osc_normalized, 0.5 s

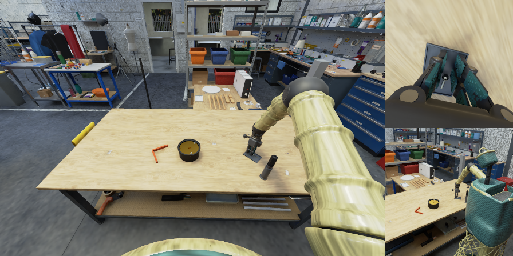R 861 -423 21, 0 0 -100, 67 -74 0, 19. Base. Camera 136 2 807, 79 2 -61, 3 -100 0

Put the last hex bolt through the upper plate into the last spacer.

[0.003, -0.002, -0.003, -0.002, 0.000, 0.013, 0.90, 0.000, 0.000, 0.000]
